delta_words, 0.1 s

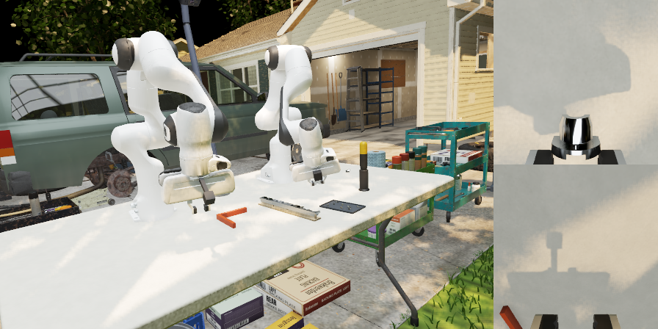R -151 287 922, -5 99 13, -92 1 -39, 24. L 272 368 1428, 16 92 37, 99 -16 -3, 30. Camera 447, -1 19 98, 100 8 0

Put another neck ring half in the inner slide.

R right 0 L left 9 up 15 near 17 ccw 11 tipright 9 close 6
